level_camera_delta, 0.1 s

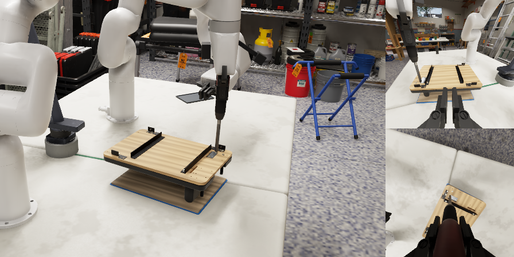R 93 326 1003, 4 100 1, 0 1 -100, 33. L 64 408 1206, -49 18 -85, -87 0 50, 8. Camera 610, 2 40 91, 100 -5 0

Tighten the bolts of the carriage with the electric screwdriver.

R500493500500500500467 L500500500500500500501
